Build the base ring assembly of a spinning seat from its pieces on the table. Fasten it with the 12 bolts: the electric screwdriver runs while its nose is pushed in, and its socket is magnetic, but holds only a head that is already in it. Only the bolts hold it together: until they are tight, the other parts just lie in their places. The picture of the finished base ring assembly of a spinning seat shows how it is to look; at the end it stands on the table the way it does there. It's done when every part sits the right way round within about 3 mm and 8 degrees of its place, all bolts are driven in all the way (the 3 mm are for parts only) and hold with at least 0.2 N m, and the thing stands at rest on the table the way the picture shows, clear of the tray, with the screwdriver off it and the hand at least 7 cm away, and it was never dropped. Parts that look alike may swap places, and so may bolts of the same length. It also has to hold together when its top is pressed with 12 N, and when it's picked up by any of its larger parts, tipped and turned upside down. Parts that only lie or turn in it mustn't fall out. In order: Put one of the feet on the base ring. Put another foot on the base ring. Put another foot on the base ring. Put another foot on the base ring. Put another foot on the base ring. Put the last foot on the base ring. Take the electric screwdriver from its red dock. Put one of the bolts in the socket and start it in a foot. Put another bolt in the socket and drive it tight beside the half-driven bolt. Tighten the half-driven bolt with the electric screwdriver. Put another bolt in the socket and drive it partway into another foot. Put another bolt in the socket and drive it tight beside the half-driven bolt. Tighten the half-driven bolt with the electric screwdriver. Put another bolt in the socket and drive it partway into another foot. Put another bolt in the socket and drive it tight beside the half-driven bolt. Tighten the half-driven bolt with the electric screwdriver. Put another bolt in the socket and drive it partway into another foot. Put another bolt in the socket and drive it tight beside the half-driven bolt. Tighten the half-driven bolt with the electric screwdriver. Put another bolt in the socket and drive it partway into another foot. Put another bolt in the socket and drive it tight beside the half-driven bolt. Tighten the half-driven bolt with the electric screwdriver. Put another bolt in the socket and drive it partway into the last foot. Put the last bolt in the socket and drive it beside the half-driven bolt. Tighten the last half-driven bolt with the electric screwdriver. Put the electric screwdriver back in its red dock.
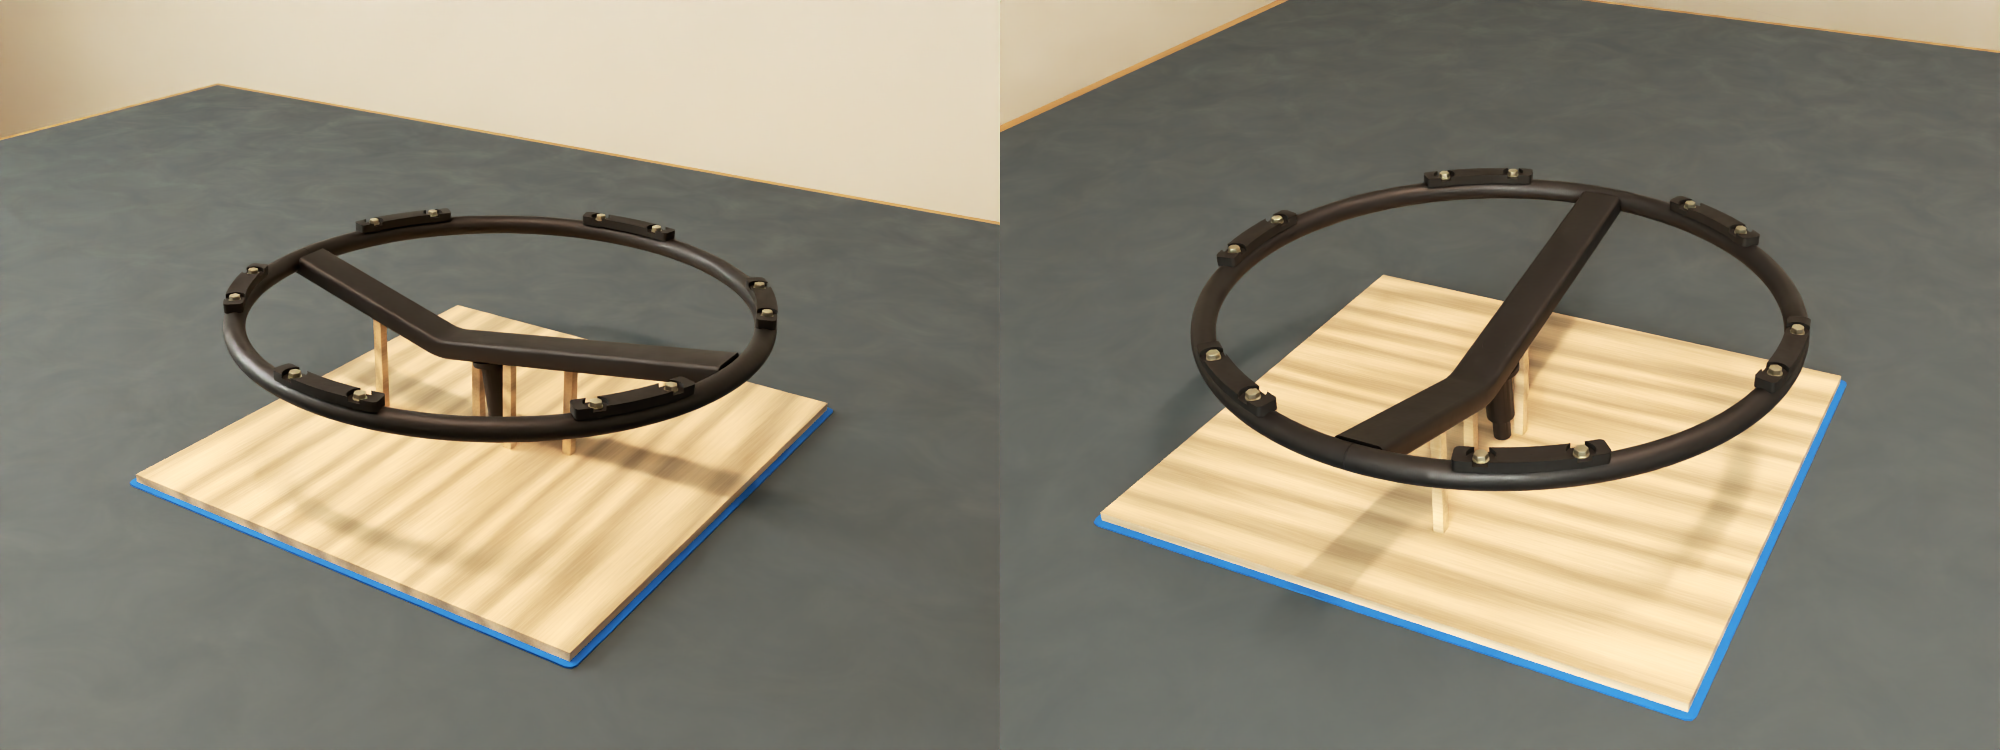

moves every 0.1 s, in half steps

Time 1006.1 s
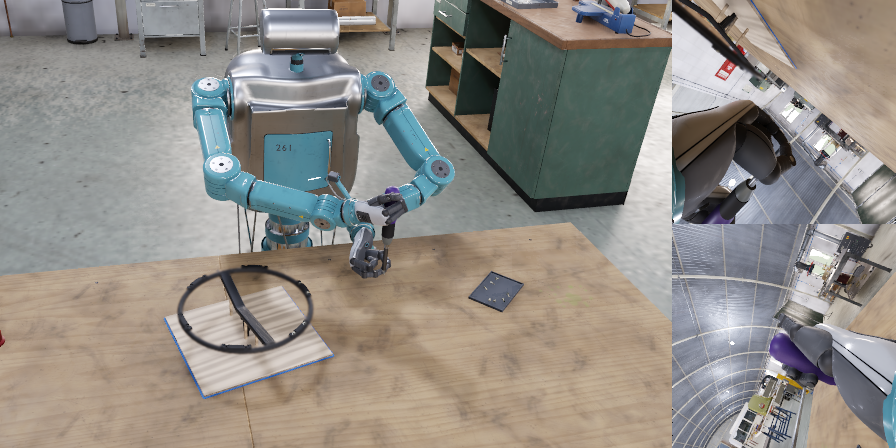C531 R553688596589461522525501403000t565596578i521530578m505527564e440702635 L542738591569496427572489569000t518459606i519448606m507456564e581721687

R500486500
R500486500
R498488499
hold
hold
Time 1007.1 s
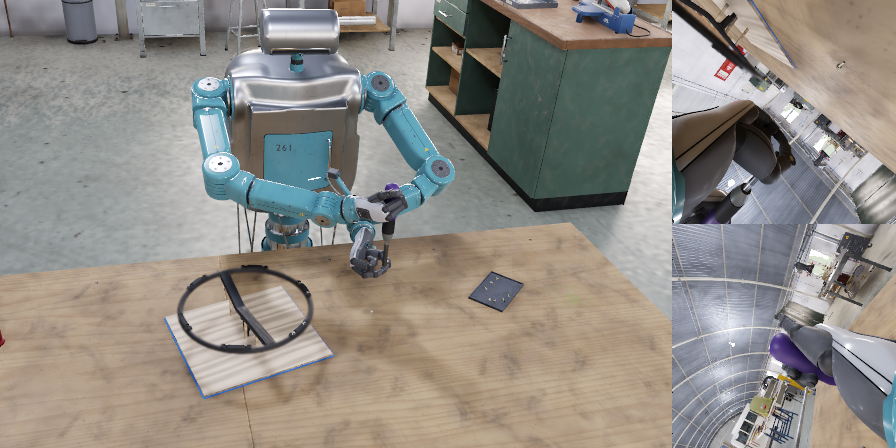C531 R553685596589460522525502403000t565596578i521530578m505527564e439701635 L542738591569497427572489569000t518458606i519448607m507455562e581721687

hold
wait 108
Lt500495497i501504498m500500501
R497496501500502500500 L499502502t501489493i502510494m500501502
R491490504499504497500 L495506504t503482487i504516489
R472482505497508494500 L489510512t503479484i504518486m500500501
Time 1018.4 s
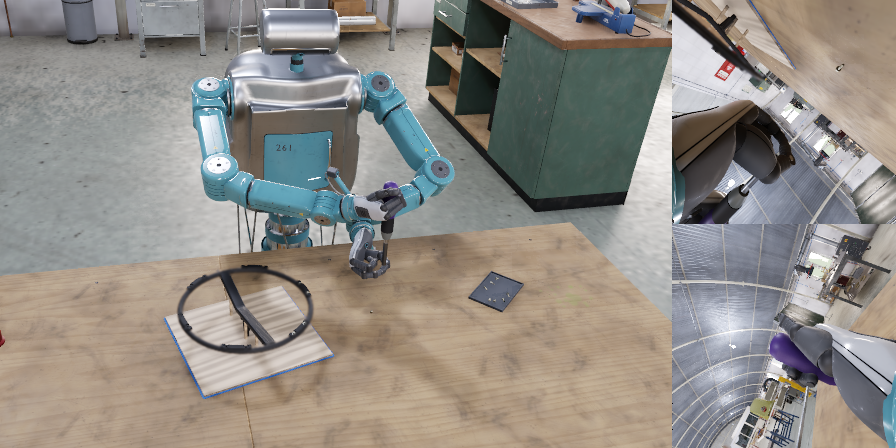C531 R552684596589458520523501403000t565596578i521530578m505527564e439702635 L541739592569497427572489569000t518457606i519448607m507456564e581722687

R452476508497514489500 L482510520t503479484i504519486m500499499
R429476509497524485500 L475508525502500501500t503479484
R413476510497532485500e439526503 L474508527506500506500
R403482507499536488500 L480510521513502509500t502484488i503514489m500500502
R399488507500538496500e431512506 L487510511519504515500t500497495i500502496m500502507
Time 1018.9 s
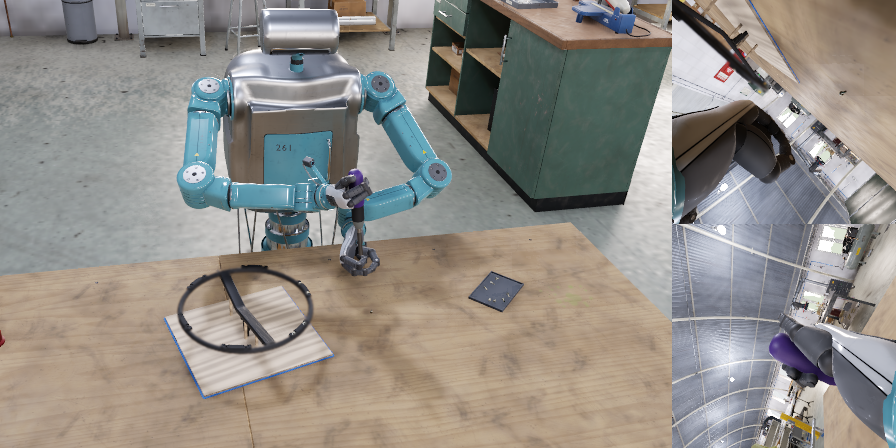C531 R530678597586448498496499400000t565596578i521530578m505527564e424708636 L535742598568505427573488567000t518457606i519449607m507455564e580724688

R398492508504538502500 L496510503526504519500t499508500i499492500m500501507
R399496511504536509500e428498507 L502510496529504522500t499510501i499491501m500501508
R409500512504532514500 L504512493531504523500
R422504510506528515500 L505512491532504524500t500504501
R443504508505520512500 L505512491532504524500t500501500m500500502
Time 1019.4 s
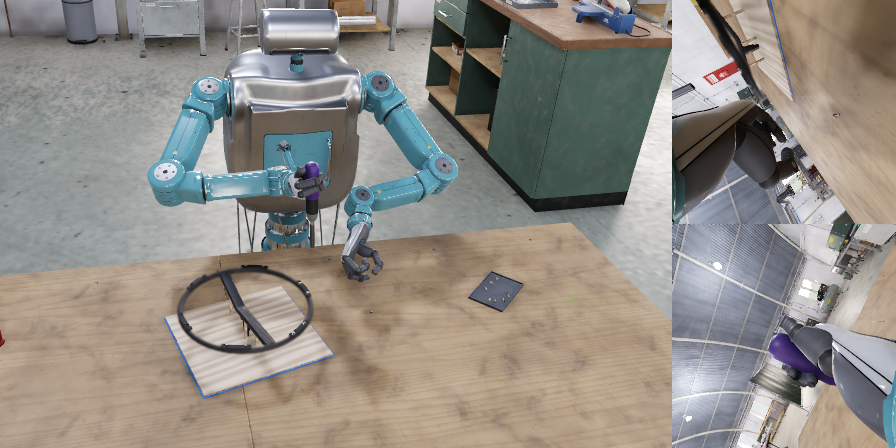C531 R506679598585458470467501406000t565596578i521530578m505527564e406709638 L536747597561539430578486561003t517466607i518440608m507457574e583719687

R465504506501512510500e473490504 L505510491531504523500
R485502503 L505512491532504524500
L507512490532504524500
L507512490532506524500e512464486
R500498500 L506512489532506524500
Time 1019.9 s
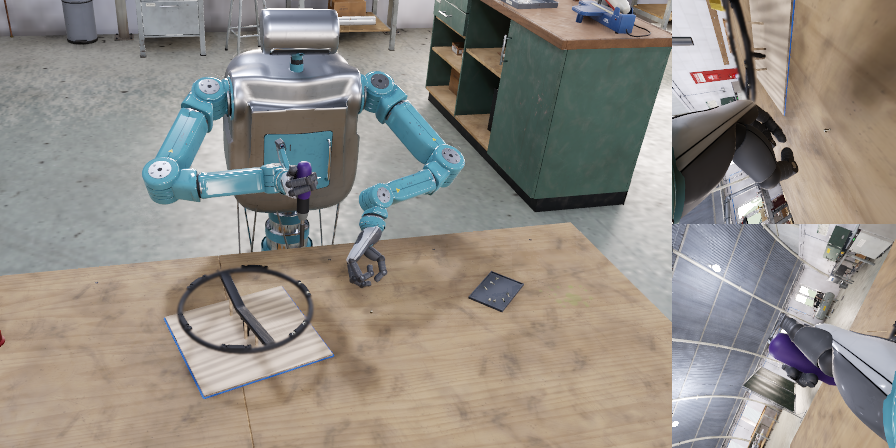C531 R503680599585460467464500407000t565596578i521530578m505527564e402708638 L537751595546569444584488553004t517466607i518439608m507457575e586712684

R500498500502500501500 L506514489532504524500
L503514490532504524500
L506514489531504526500
L506514489531504526500
L506514489532504524500
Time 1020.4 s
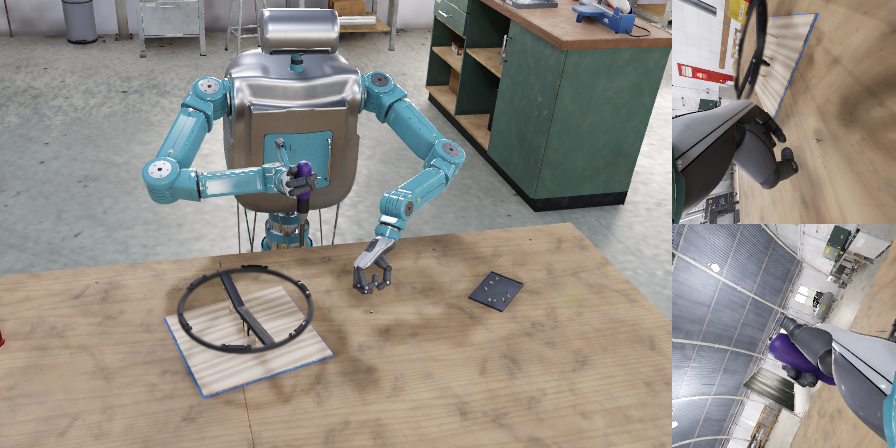C531 R503680599585460466464501407000t565596578i521530578m505527564e402708638 L538756593526590466588493547004t517466607i518439608m507457575e585706679

L505514491531504523500
L506516489531504523500
L506516489532504524500
L503514490529504522500
L505514491524504520500
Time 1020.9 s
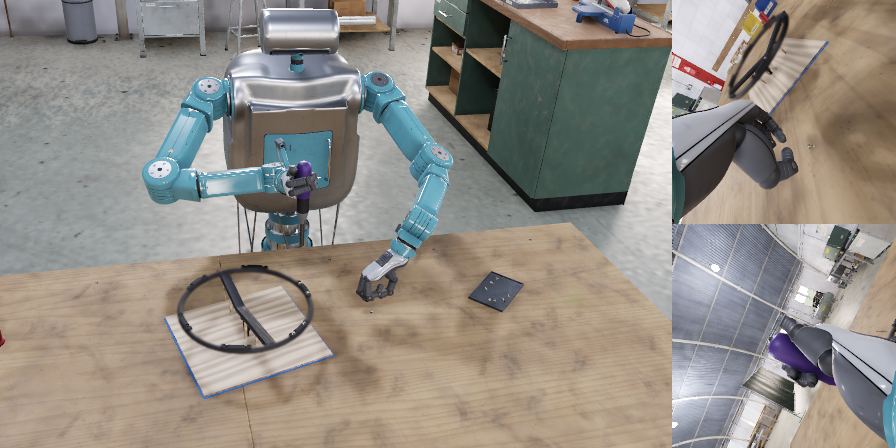C531 R503680599585460466464501407000t565596578i521530578m505527564e402708638 L538760591505600492591499543004t517466607i518439608m507457575e575705672

L504512493517502514500
L502506496511502508500
hold
L502502501503500499500
hold
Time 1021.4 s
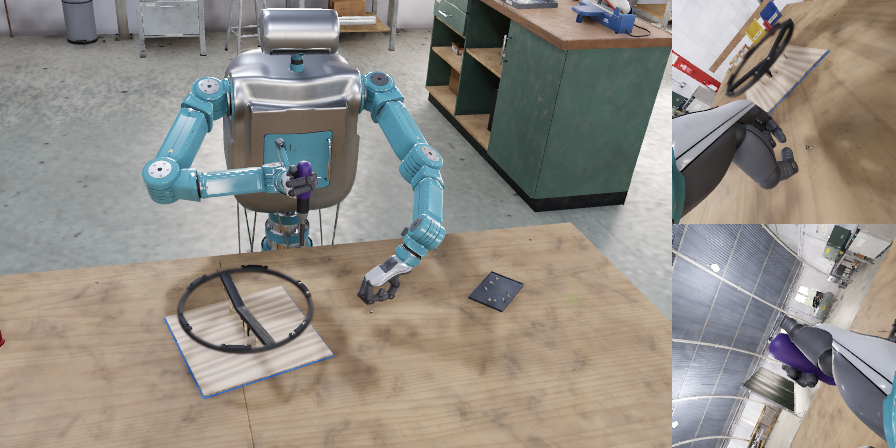C531 R503680599585460466464501407000t565596578i521530578m505527564e402708638 L538762591499600499591501541004t517466607i518439608m507457575e568704668

hold
hold
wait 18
L499504502
L494512506
L491524513
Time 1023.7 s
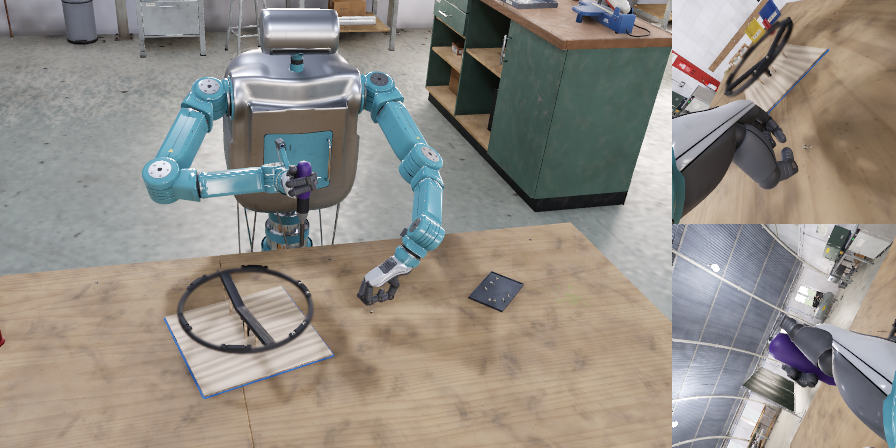C531 R503680599585460466464501407000t565596578i521530578m505527564e402708638 L538763591499600499591501542004t517466607i518439608m507457575e568704668

L490536519
L490538518
L493534510
L495526504
L499518502
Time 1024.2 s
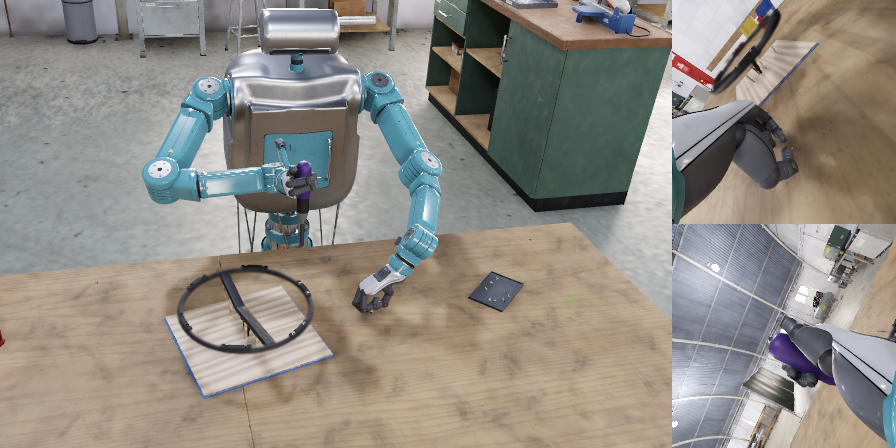C531 R503680599585460466464501407000t565596578i521530578m505527564e402708638 L536772594499600499591501542004t517466607i518439608m507457575e568710670

L500508500
hold
L500500500
hold
L500500500
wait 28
L500502500
hold
L500504500
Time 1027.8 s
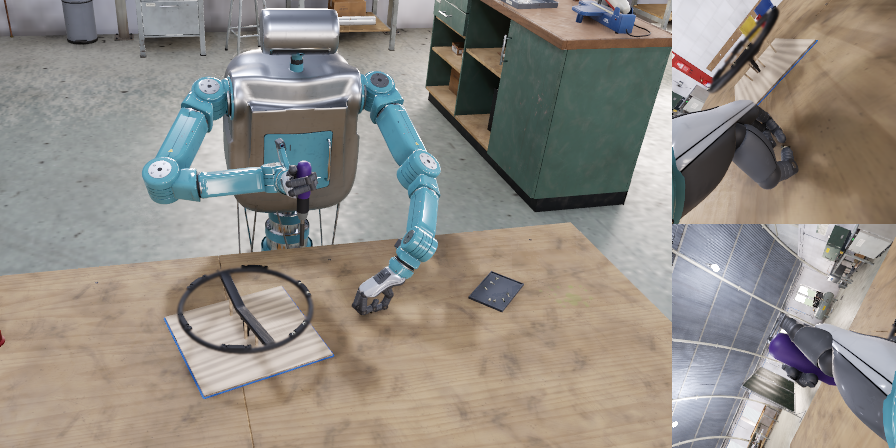C531 R503680599585460466464501407000t565596578i521530578m505527564e402708638 L536773594499600499591501541003t517466607i518440608m507457575e567710670

L500506500t500498500i500502500
Lt500497499i500502499m500500499
Lt501495498i501504498m500500497
hold
Lm500500497
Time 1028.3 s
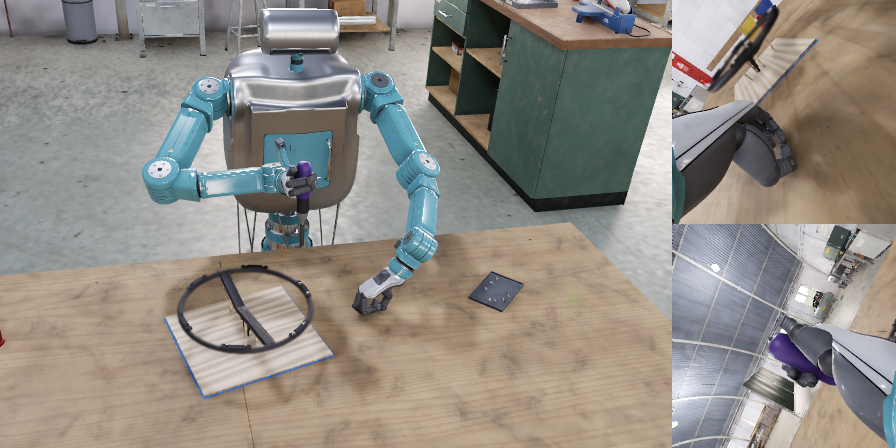C531 R503680599585460466464501407000t565596578i521530578m505527564e402708638 L536773594499600499591501542000t518462605i519443606m507457572e567710670

Lm500500497
Lm500500497
L502504501t500499500i500501500m500500497
Li500502500m500500497
Lm500500497
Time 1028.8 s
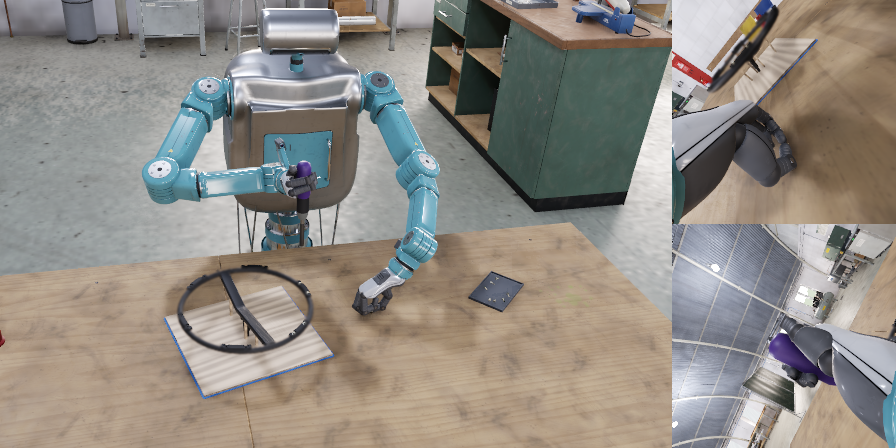C531 R503680599585460466464501407000t565596578i521530578m505527564e402708638 L536773594499600499591501542000t518461605i519444605m507457567e566710670

Lt500499500m500500497
Lm500500497
Li500502501
Lt500499500m500499498
Li500502500
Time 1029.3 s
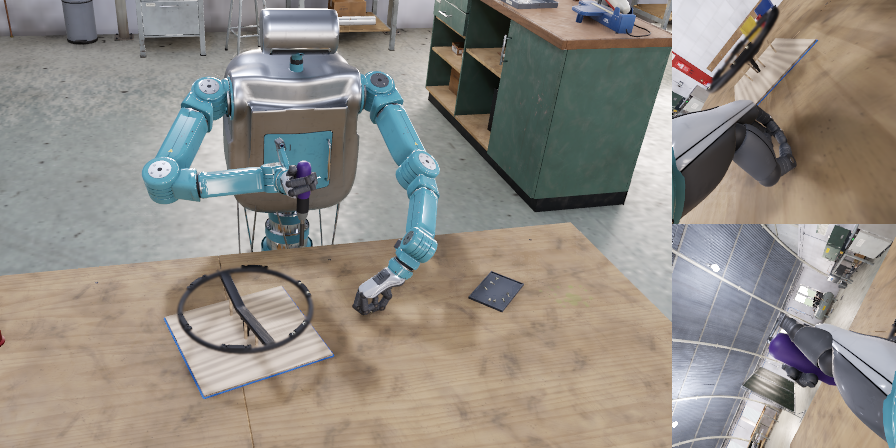C531 R503680599585460466464501407000t565596578i521530578m505527564e402708638 L535773594499600499591501541000t518460605i519445606m507456563e566710670

Lt500498500i500502500m500499499
hold
hold
Li500502500
hold
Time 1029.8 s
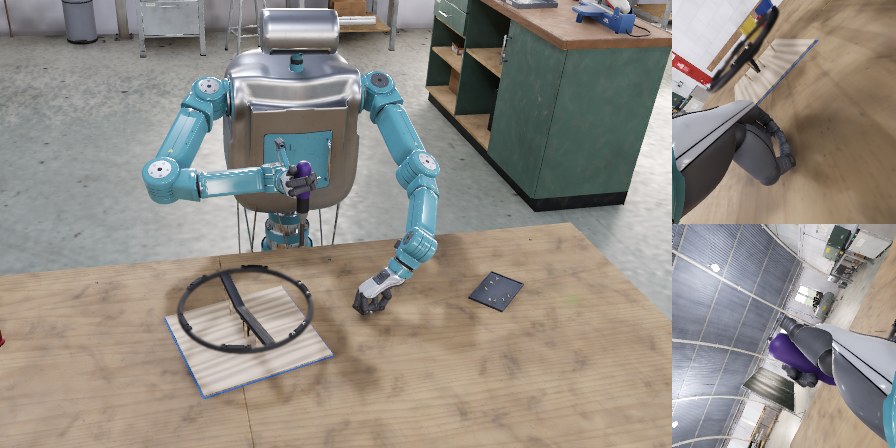C531 R503680599585460466464501407000t565596578i521530578m505527564e402708638 L535773594499600499591501541000t518459605i519445606m507455563e566710670

hold
Lt500498499
hold
hold
L504506502500500500500
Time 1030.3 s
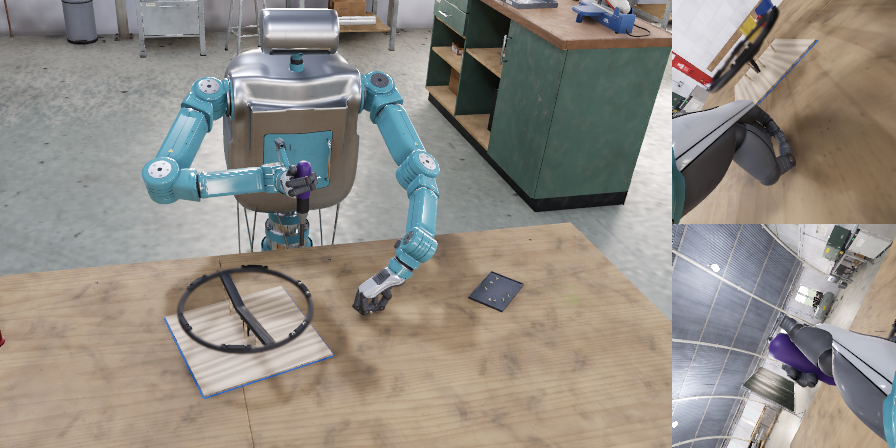C531 R503680599585460466464501407000t565596578i521530578m505527564e402708638 L535773594499600499591501541000t518459605i519445606m507455563e566710670

Li501503499e469544511
hold
hold
R503494504498498499500 L504496502
R508488507497496496500 L504484502
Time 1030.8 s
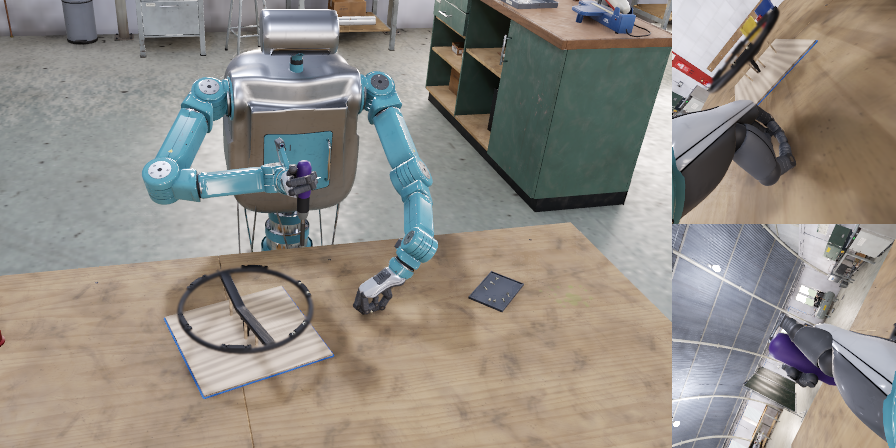C531 R503679599585459468465500406000t565596578i521530578m505527564e402708638 L536773594499600499591501541000t518459605i520446607m507455563e563715671

R514478512493490492500 L502470501498500499500i500503499
R521468520487486486500 L499464502496500498500
R527460530483480482500 L498464504492500493500
R531454535482476479500e525502495 L499466506488498489500
R534452541482474479500 L498470512481496485500
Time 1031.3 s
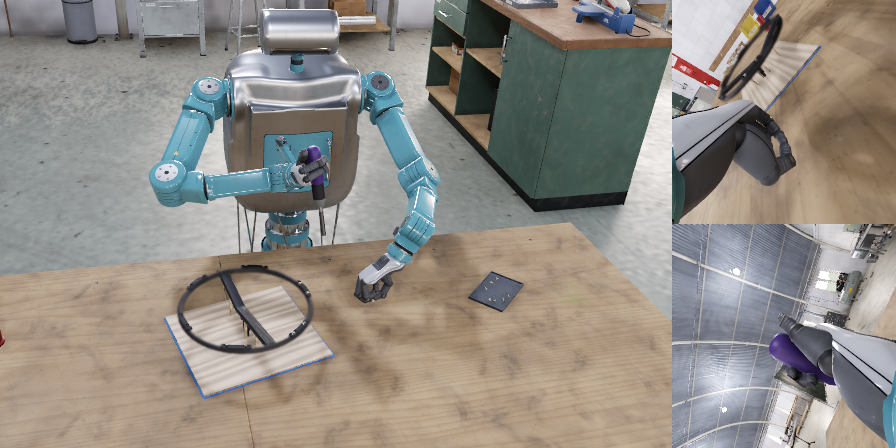C531 R509669607581443488480492402000t565596578i521530578m505527564e407709637 L536764595505600492591499542000t518459605i519446607m507455563e569717674

R535452544479474480500 L499476515476496482500
R536458547478472481500e533498493 L498482517472498480500
R536462551478470486500 L496482516470498479500
R541468554478470490500 L496480516471496478500
R547474555479470493500e540486490 L496478516471496478500
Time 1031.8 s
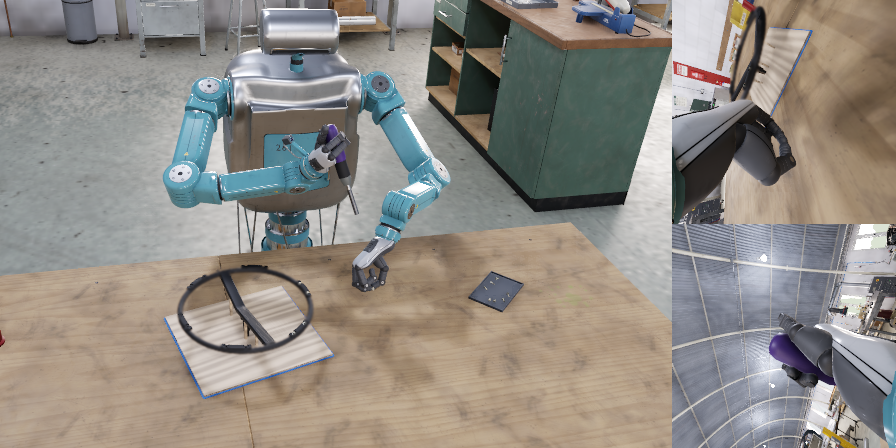C531 R519659622571433521504474403000t565596578i521530578m505527564e416709636 L536758598525591467588492547000t518459605i519446607m507455563e577722684

R559484555479468500500 L496480516470496479500
R570494551481470506500 L496482516470496479500
R579508538487476516500e550472491 L496484516471496478500
R586520522494482524500 L499484515471496478500
R584534500503490529500 L499482515471496478500
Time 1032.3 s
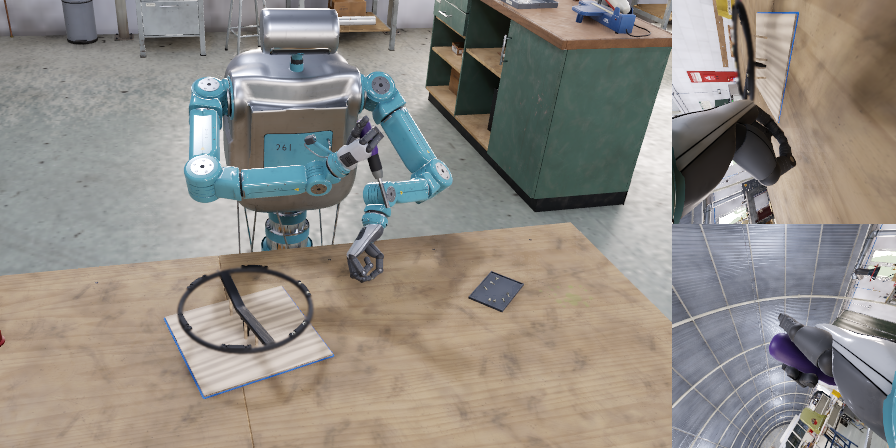C531 R539661633570444544529466411000t565596578i521530578m505527564e429703634 L536752601543572446584488552000t518459605i519446607m507455563e580726691

R578548481512498532500e541488500 L498484517469496477500
R568554466520504531500 L499484515469496477500
R561554458522510530500 L499484515471496478500
R549554456524514527500 L498484512471496478500
R534554457523516524500e521494502 L498484512469496477500
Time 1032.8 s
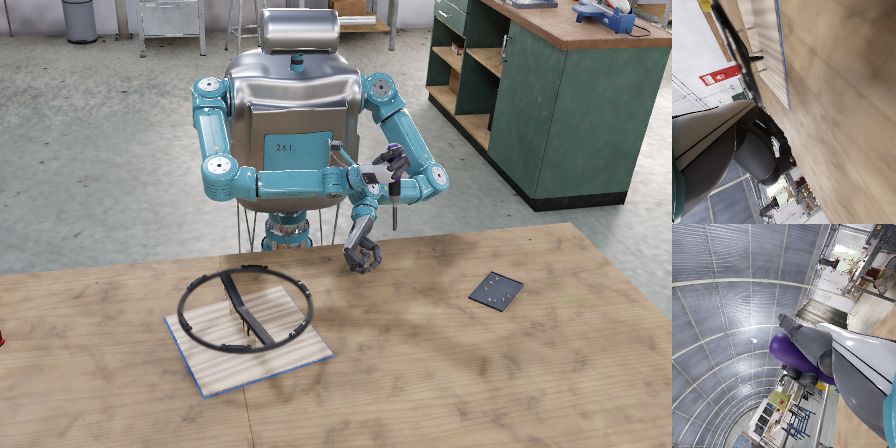C531 R556675623584456530529491405000t565596578i521530577m505527564e439702635 L536747605558545432580486559000t518459605i519446607m507455563e580732697

R519548465519514519500 L498484512469496477500
R505538478514510512500 L497486514469496477500
R496528491508506507500 L498486512469494477500
R492518498 L498484512471496478500
L499484511473496479500e495510513
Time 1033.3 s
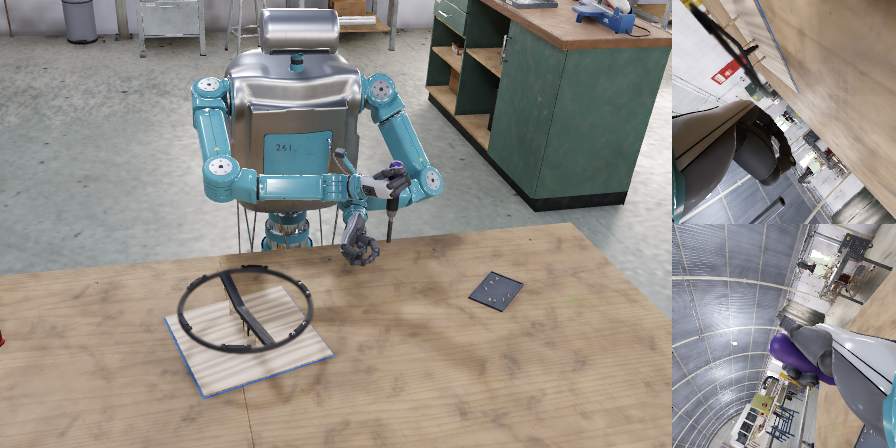C531 R557683619589460521524501403000t565596578i521530577m505527564e439703635 L536741608567513427574487565000t518459605i519446607m507455563e577737703

L501488512476496482500
R500500500499500502500 L500492509481498485500
L499494506487498491500
L499496502494498494500
Li500503498
